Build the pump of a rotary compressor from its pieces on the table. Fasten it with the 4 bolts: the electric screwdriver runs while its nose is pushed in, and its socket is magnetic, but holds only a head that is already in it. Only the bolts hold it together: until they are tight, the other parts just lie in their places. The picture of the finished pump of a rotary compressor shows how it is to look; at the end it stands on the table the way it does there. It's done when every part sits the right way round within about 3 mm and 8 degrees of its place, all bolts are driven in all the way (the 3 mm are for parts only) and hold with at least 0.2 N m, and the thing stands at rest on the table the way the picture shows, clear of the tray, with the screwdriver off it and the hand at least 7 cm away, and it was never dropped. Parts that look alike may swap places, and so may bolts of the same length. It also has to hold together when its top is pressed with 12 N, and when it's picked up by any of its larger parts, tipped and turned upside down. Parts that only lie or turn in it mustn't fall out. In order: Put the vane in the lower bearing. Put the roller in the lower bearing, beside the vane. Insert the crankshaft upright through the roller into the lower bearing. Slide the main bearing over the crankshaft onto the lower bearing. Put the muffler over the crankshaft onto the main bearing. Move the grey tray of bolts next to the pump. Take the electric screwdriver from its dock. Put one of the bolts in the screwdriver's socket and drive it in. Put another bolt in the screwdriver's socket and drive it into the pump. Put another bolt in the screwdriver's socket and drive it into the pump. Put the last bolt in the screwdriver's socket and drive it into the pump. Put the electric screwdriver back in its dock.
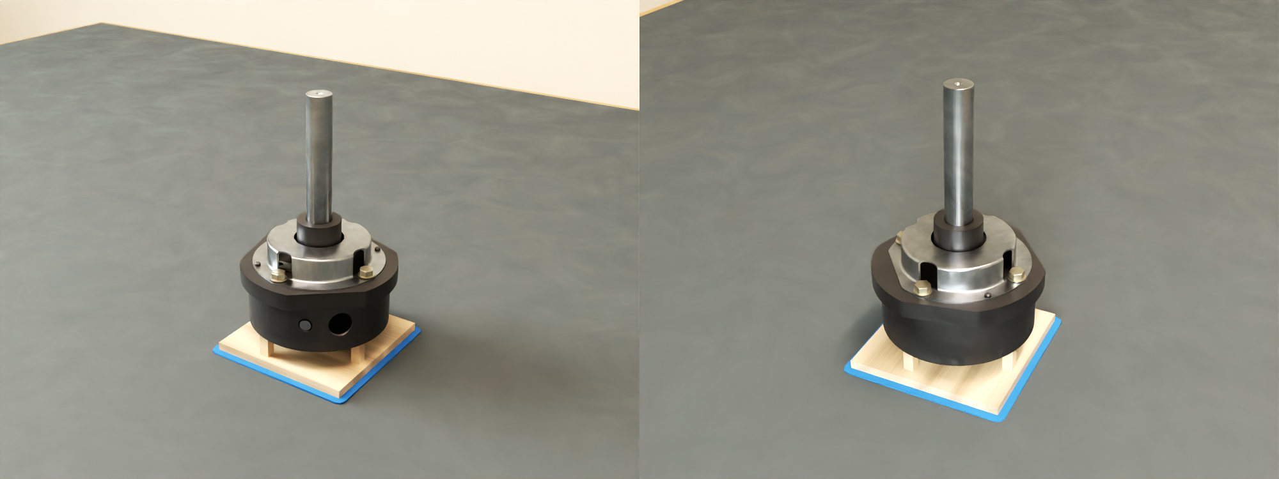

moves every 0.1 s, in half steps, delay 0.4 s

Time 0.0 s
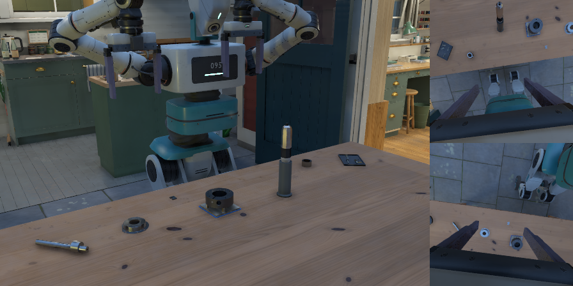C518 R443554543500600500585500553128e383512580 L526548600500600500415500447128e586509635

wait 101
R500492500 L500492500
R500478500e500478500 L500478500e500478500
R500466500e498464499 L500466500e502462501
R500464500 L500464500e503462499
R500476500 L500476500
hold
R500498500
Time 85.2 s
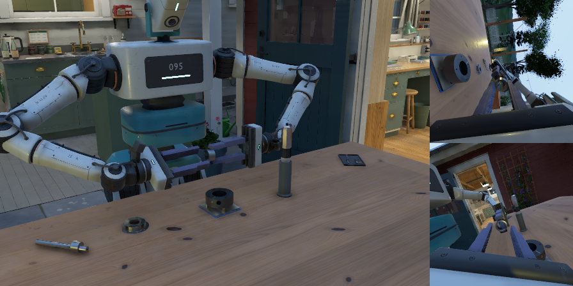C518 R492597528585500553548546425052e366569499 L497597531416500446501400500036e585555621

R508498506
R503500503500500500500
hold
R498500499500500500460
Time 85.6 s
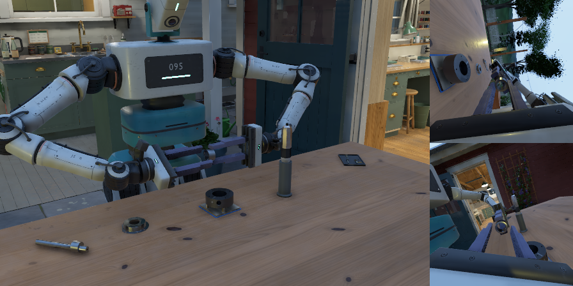C518 R495597529585500552547546425052e367570499 L497597531416500446501400500036e585555621

R499500497500500500460
R500500500500500500460
R500500500500500500460
R500500500500500500490
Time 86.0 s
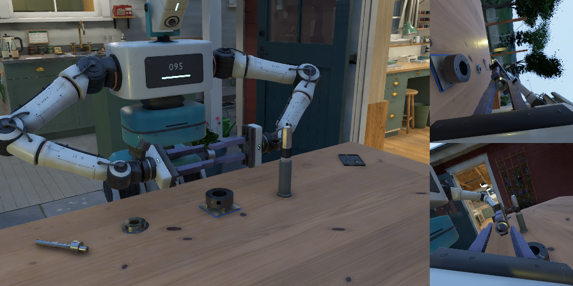C518 R495597530585499552546547425052e368571499 L497597531416500446501400500036e585555621

R500500500500500500490
R500500500500500500490
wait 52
L500500500500500500517
hold
hold
hold
hold
hold
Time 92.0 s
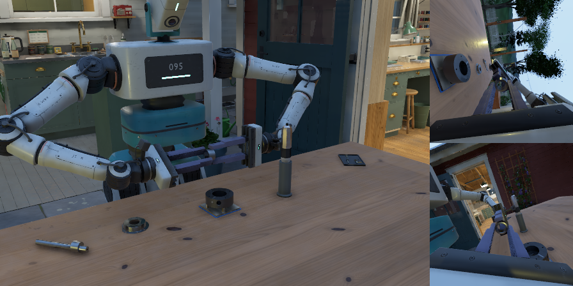C518 R495597530585499552546547425035e368570499 L497597531416500446501400500036e585555621

L502500501
R497500497 L506500502
R492500494499500502500 L514500508
R489502491498500506500 L522502514498500499500
R491504490493500510500 L532504522494500499500
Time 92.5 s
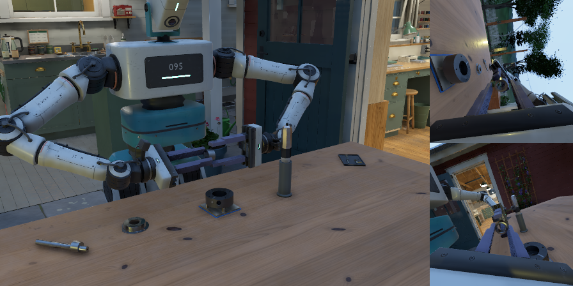C518 R495597530585500552546547425035e368570499 L497597531416499446501400500053e585555622

R494508489489500515500e497462486 L541506532487500499500
R499510491486498522500 L551510543478500495540
R508514492481498529500 L560512554472500490540
R513518495479500534500 L566514559467498486540
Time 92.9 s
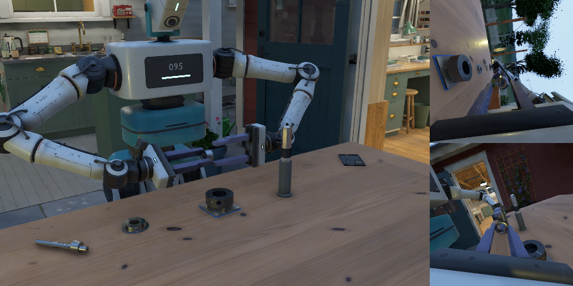C518 R493597528585503552545547424035e366569499 L501597533416499446500400501053e585554624

R511518494479500534500 L571514563465498481540
R510516491479500534500 L576512563465498474520
R513514490478500536500 L576512561468500469500
R515514489478500536500 L579514555470502463500
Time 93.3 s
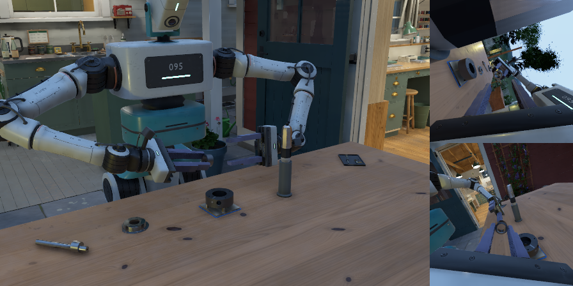C518 R494601526581529550535544418035e369556493 L515600545416494446493403522080e584553636

R514514488478500536500 L584516549472502458500
R512516488478502536500e604372496 L587512541478504454500
R512514488476502536500 L588508533485506448500
R510512487476500536500 L593506522492508447500
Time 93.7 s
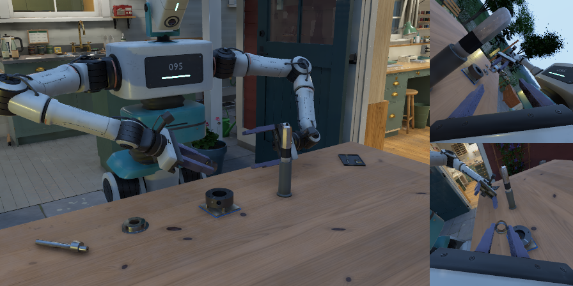C518 R497604525572554545526539412035e378542487 L530602557416498446475413543100e582551646

R508512486479500534500 L595506512499508445500
R508514486479500534500 L595502497508510445500
R510512487479500534500 L592494483515510444500
R510508487477500534500 L587488470521508446500e515482470
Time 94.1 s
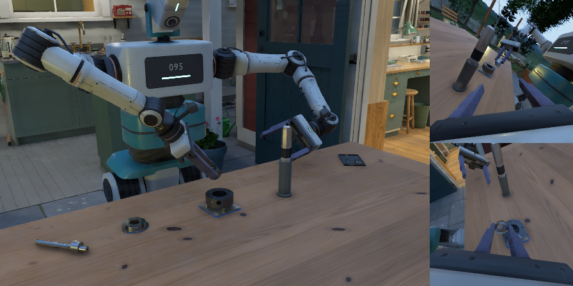C518 R499607523554578533516529406035e400516486 L549605566418522448448435556100e579546655

R509508489477500534500 L577482463527504446500
R507512490480500533500 L562478457531502448500
R504514491483500530500 L544474453533502449500
R503514493486500522500 L525468452533500447500e520462428
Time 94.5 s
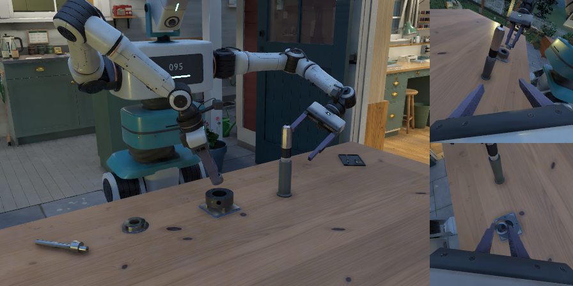C518 R501610519531593519510517402035e422500494 L570604565431558457429457556100e579543657

R504516495488500517500e544512525 L512464457532500446500
R503514499492500509500 L501468466529500452500e508456425
R502512501e505518498 L497472477525500461500
L494472484518500468500
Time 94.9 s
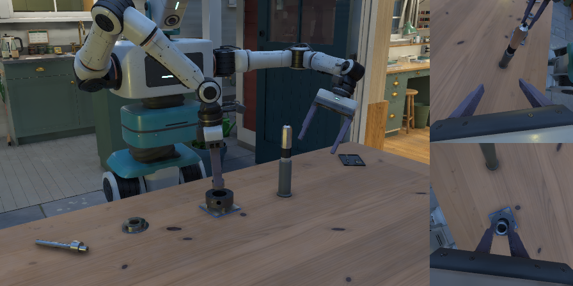C518 R503613517507600505508504400035e441496505 L582599555459588475417476550100e583539645

L491486490513500479500
R500500500 L497492492507500490500
hold
L498500499
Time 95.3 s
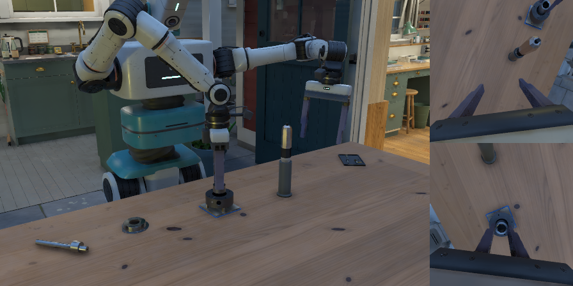C518 R503616517501600500507500400035e447499507 L582592548495600496411497546100e585528626

hold
hold
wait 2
R500502500
R497504501499500502500e501508494
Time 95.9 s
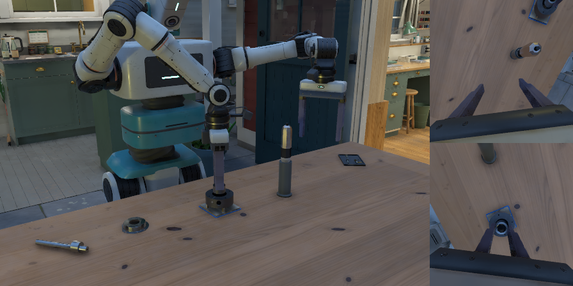C518 R503616517501600500508500400035e447499507 L581591547499600499411500546100e585526623

R497506501
R500508500e498514488
R501510498
R501510498
R500510500 L500498500501500498500
R499508502e501512492
